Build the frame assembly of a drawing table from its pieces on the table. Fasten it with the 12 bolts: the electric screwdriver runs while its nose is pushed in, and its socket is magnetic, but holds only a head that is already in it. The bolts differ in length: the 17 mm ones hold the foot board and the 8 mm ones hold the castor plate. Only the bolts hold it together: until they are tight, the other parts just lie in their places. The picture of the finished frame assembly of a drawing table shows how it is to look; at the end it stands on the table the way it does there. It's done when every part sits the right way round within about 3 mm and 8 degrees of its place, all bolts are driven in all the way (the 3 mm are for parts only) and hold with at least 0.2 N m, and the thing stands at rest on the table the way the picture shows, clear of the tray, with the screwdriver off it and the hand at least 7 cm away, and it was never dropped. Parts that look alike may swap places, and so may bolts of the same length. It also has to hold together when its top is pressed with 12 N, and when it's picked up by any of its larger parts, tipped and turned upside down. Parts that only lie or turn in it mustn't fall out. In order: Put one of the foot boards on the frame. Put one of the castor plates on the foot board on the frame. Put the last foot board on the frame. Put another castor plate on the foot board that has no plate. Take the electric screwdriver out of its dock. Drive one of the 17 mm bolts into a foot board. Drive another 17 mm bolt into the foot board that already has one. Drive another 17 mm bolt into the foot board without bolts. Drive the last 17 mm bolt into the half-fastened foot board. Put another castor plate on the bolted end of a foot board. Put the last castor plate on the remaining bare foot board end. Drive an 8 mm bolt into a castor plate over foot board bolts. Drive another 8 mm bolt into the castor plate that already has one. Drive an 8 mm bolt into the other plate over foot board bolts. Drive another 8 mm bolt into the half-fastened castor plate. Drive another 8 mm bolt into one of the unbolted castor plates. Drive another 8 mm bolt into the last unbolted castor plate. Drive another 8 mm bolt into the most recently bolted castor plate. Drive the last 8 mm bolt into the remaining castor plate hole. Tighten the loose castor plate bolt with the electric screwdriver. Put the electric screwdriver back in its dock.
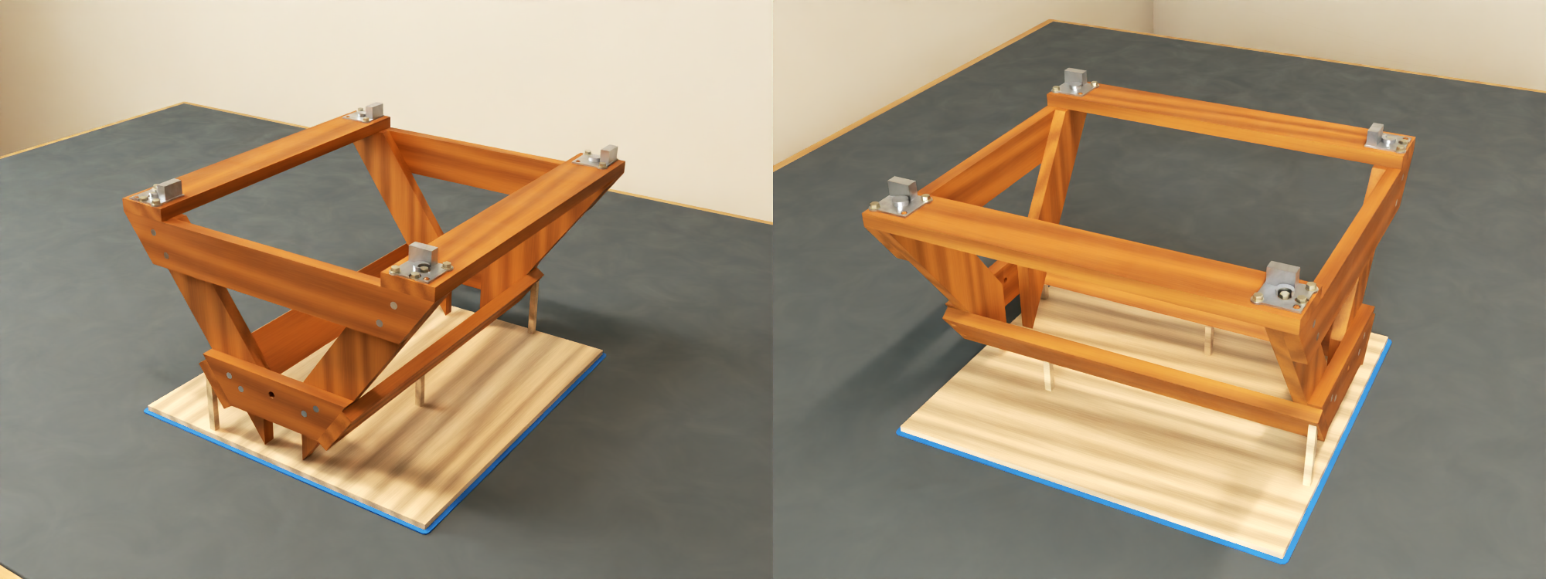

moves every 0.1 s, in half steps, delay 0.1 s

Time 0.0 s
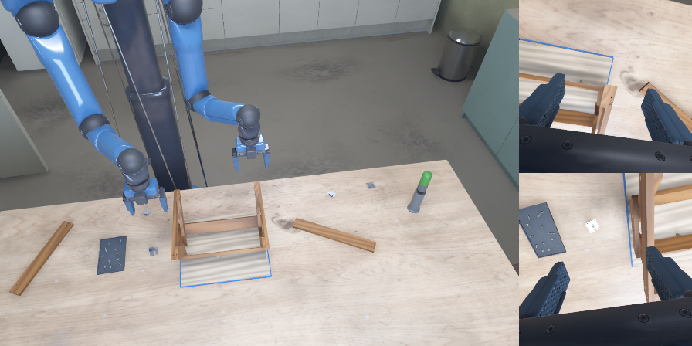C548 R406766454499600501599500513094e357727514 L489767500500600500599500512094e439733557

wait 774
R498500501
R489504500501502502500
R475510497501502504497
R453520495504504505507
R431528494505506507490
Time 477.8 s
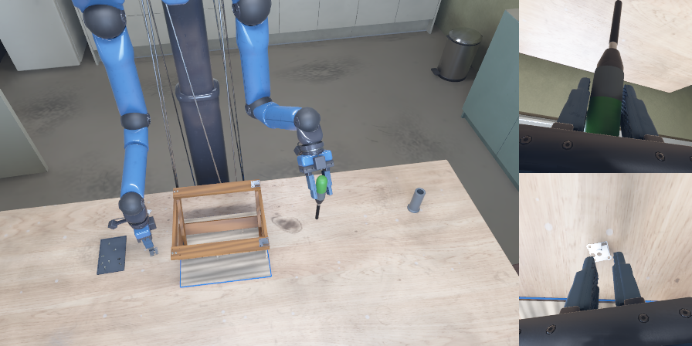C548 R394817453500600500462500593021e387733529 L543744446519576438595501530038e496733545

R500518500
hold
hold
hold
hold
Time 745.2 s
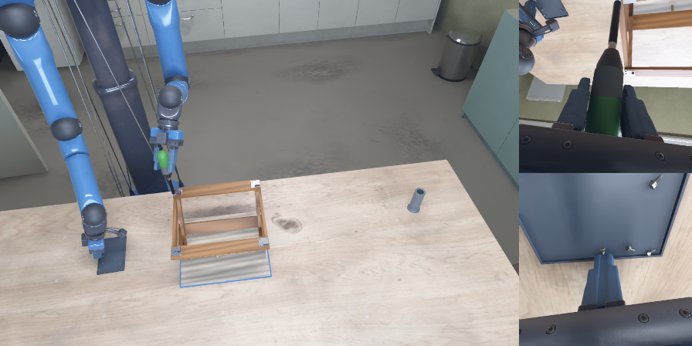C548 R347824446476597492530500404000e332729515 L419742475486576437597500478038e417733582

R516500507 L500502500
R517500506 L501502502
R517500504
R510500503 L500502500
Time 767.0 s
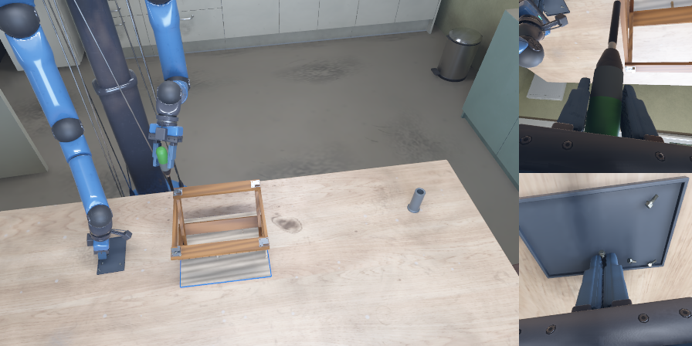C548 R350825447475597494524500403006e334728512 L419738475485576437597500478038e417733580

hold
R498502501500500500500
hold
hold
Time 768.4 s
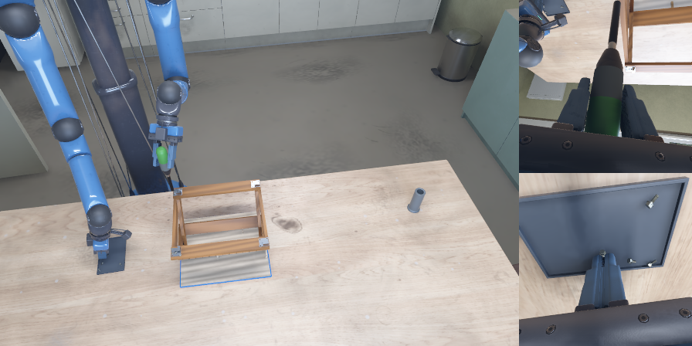C548 R350825447475597494524500403002e333728513 L419738475485576437597500478038e417733580

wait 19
R498500501
R498490501
R504478500501500497500
R520464501506498489500
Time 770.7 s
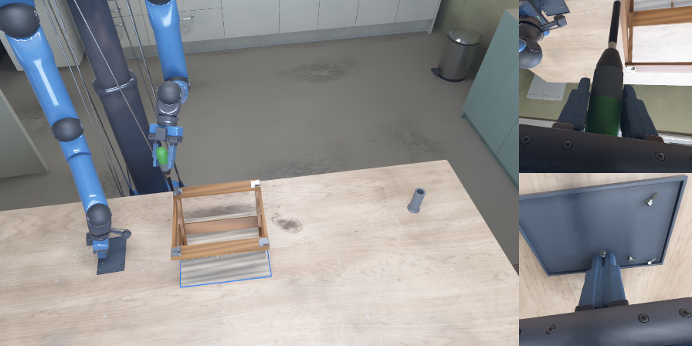C548 R351822446477597494525500403002e333729514 L419738475485576437597500478038e417733580

R538456502513496478500
R564452502521494461500
R584452500528492448500
R592450497528490441500
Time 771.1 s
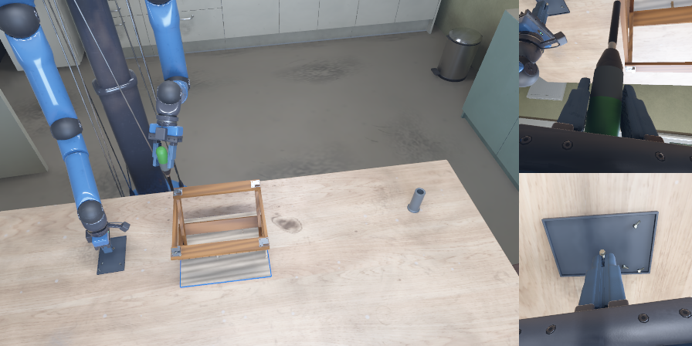C548 R366811447509599510531507405002e332728512 L419738475485576437597500478038e417733580

R592446497527490438500 L499498496
R591438500527488438500 L494496490
R589432501524488436500 L487494477499498503500
R590430503522490437500 L476492458499496507500
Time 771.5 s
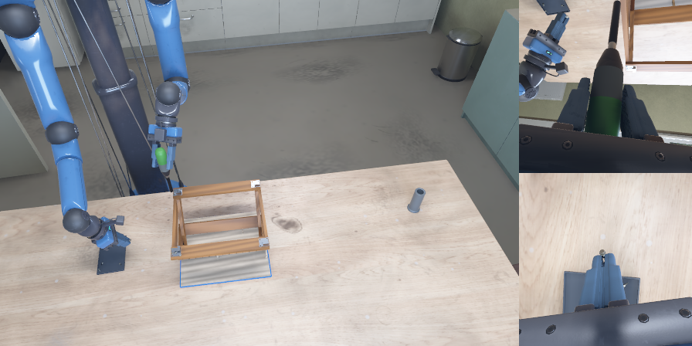C548 R386797447551581530543506410002e332725503 L417737471485576437598502479038e417733578

R585430502521492440500 L466492438499494507500
R572438503518494448500 L459498424501490502500
R556452501513498458500 L457502416504488499500
R537466500508500471500 L457496414502488495500
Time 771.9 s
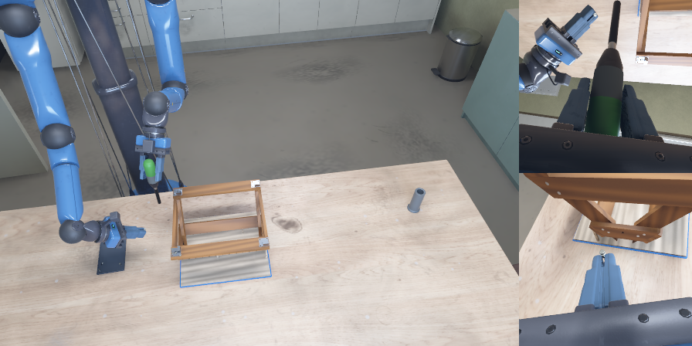C548 R400786447572557539547501412002e335719493 L409738456488577437599503485038e416730564

R522478500504500483500 L459494424500490494500
R510490503503500492500 L472512453
L487528479497498499500
L499530496
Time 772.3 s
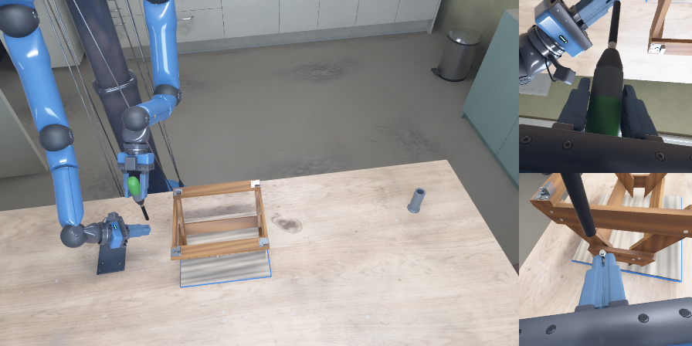C548 R402783447577550540547499412002e336718491 L403741444493577436600500490038e413727555

L501524504
L501512504
R498498501 L500502500
hold
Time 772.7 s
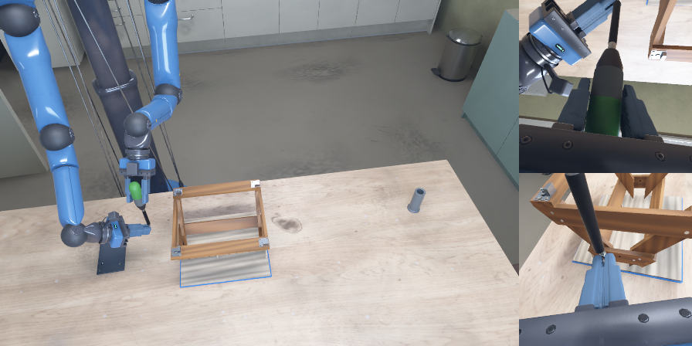C548 R403783447577550540547499412002e336718491 L403744444493576436600500490038e413727557

hold
hold
hold
hold
hold
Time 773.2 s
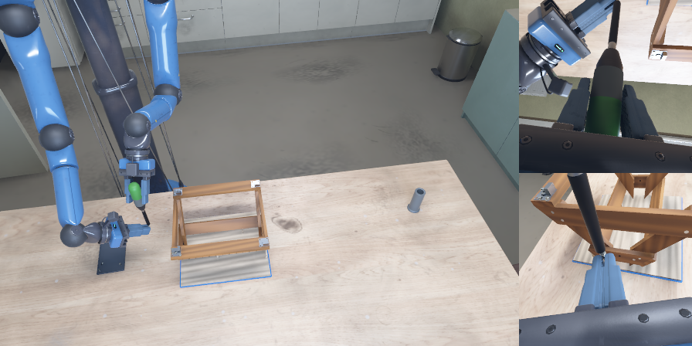C548 R402783447577550540547499412002e335718491 L403744444493576436600500490038e413727557

hold
hold
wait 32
L500500500
hold
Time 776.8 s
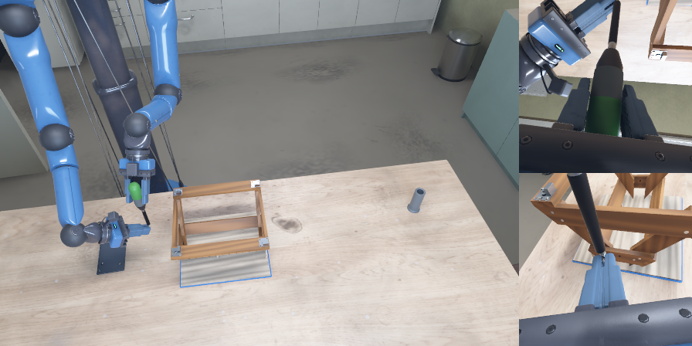C548 R402783447577550540547499412002e335718491 L403744444493576436600500490038e413727557

L500500500
L500502500
hold
L499500503
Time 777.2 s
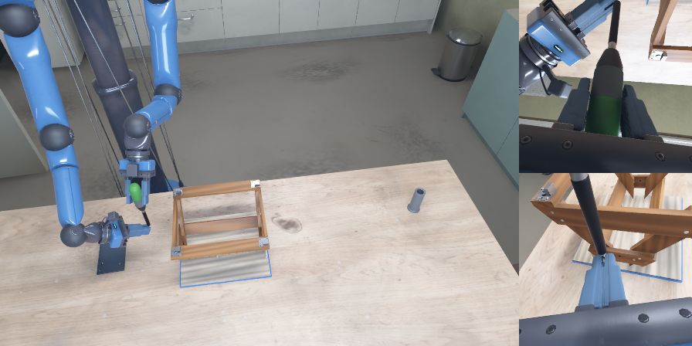C548 R402783447577550540547499412002e335718491 L403745444493576436600500490038e413727557

hold
L499500503
hold
L501500502
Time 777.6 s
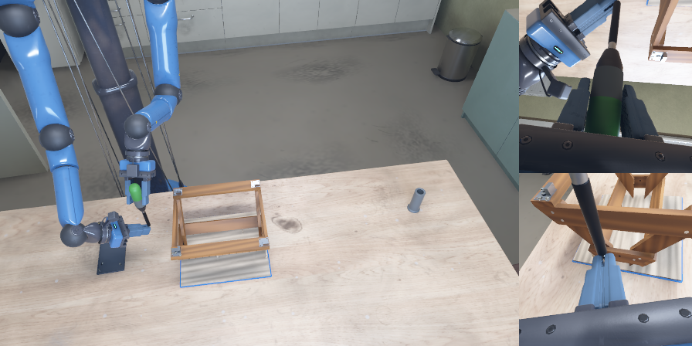C548 R402783447577550540547499412002e335718491 L403745444494576436600500490038e413728557

L501500502500494500500
L501500502500488500500
L501500502500486500500
L501498502500486500500
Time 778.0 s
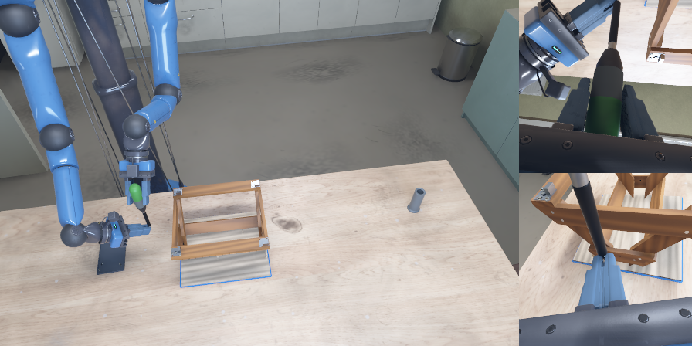C548 R402783447577550541547499412002e335718491 L403746444498576435600500496038e412728557

L501498502500492500500
hold
hold
hold
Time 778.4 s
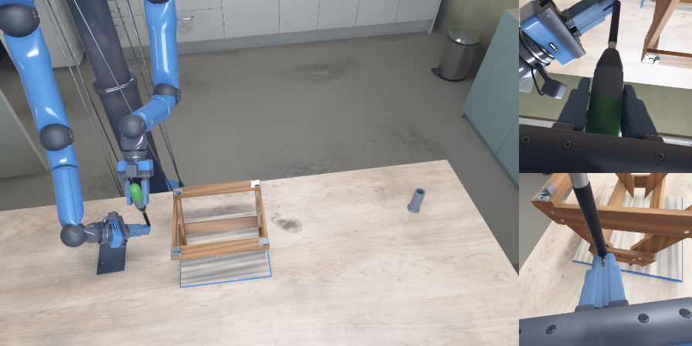C548 R402783447577550540547499412002e335718491 L404746444501576435600500501038e412728557

hold
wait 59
R500500500500500500515
R500500500500500500506
hold
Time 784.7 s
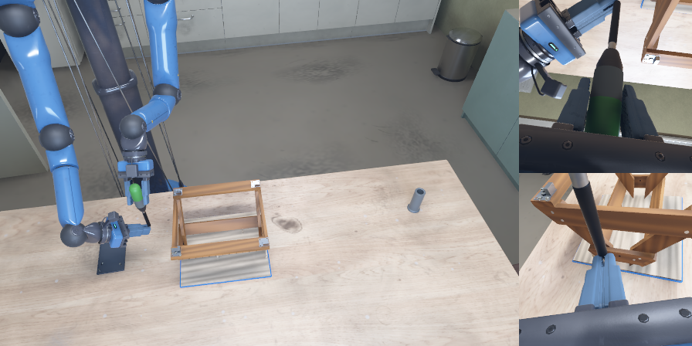C548 R402783447577550540547499412002e336718491 L404746444501576435600500501038e412728557

hold
L498494501
L498484501
L503472503
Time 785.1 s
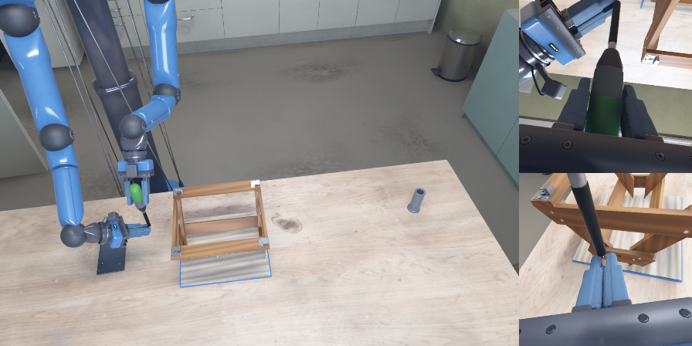C548 R402783447577550540547499412006e336718491 L403745444501576435600500501038e412727557

L518460512501498504500
L536454520501498508500
L565464532502498510500
R499500503498500501500 L586478543502496510500
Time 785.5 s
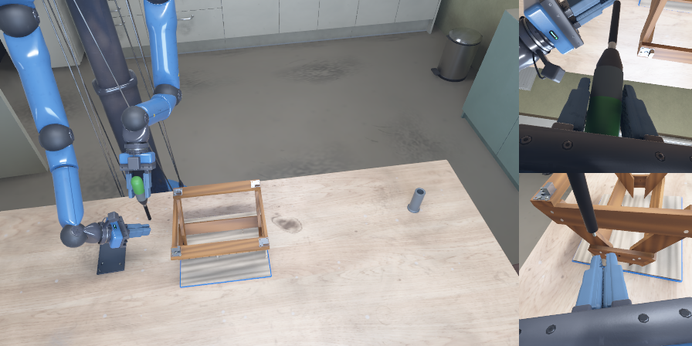C548 R402783447577550540547499412006e336718491 L411737448498577436600505502038e415728557

R492506501493496505500 L593486549502498510500
R480516497487492510500 L594488551503500507500
R460528492477486518500 L595490548501500504500
R440542490468482528504 L594494546503500501500
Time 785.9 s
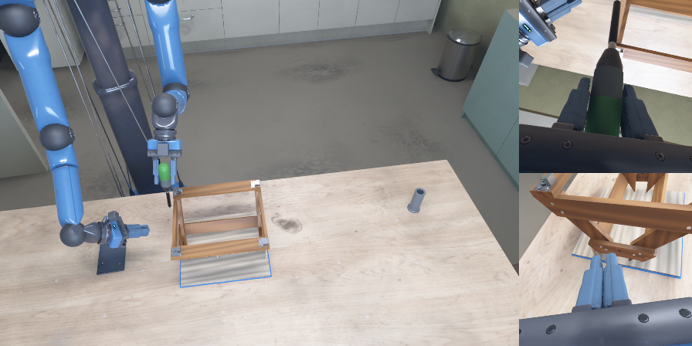C548 R399786446572557540551495414006e335719493 L430734457493578437599511503038e422729562

R423554486459478536504 L592494547
R413562481452474541503 L593496549
R410562480449472544503 L594496551501500497500
R410560480450472546491 L594496551500500496500
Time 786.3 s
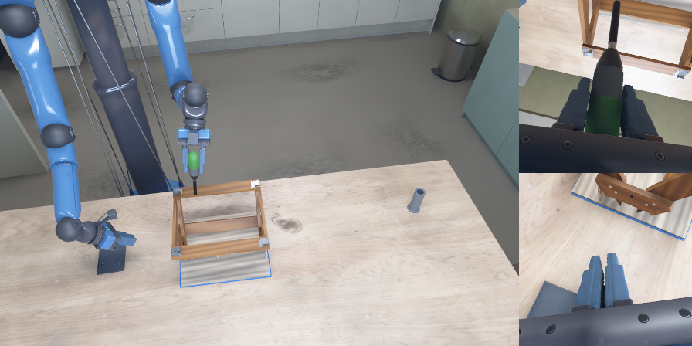C548 R379800442541588524571486431009e332724501 L453733469493578438599511503038e427730566

R410556480452472545500 L593496549500500494500
R410550480452472545500 L592498547500500494500
R412544480452470545500 L593498549497500493500
R419542481454470542500 L595496548497500493500
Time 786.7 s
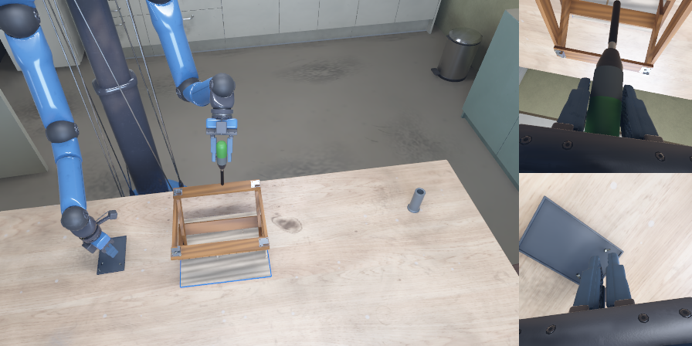C548 R359812438506600495588492452001e330729513 L474733479496578437600506502038e433729569

R440542485465476531500 L593498549497498493500
R461542490476484521500 L585504545496496491500
R483536494487494512500 L561520534
R496528500 L536532520499498496500
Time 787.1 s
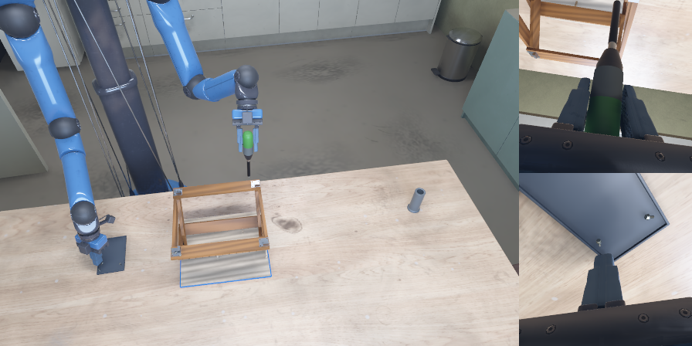C548 R350820435491597476594500465000e329730517 L492735489501576435600501503038e438729571

R500514500 L516532508
L503524503
L496510501
L496502501
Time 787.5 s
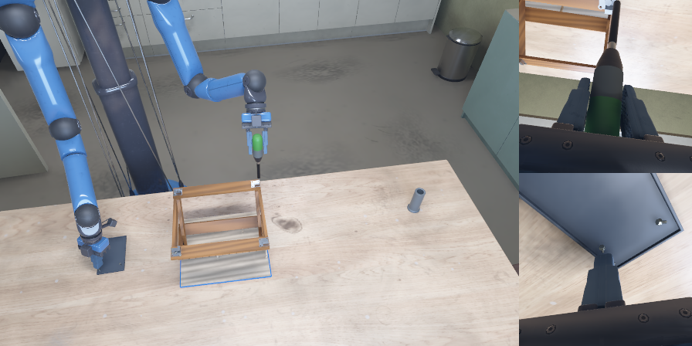C548 R350822435490597476593500464000e329730516 L495741489502576435600500504038e436730573

hold
hold
hold
hold
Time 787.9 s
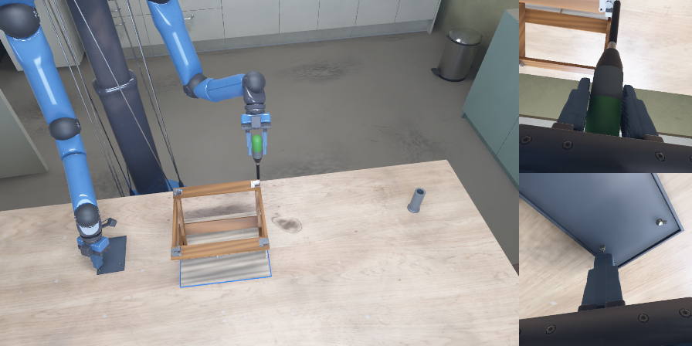C548 R350822435491597476593500464000e329730516 L495741490502576435600500504038e436730573

hold
hold
hold
hold
hold
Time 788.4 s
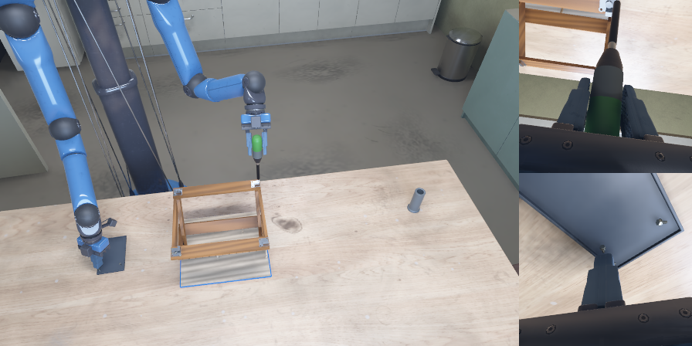C548 R350822435491597476593500464000e329730516 L495741489502576435600500504038e436730573

hold
hold
hold
hold
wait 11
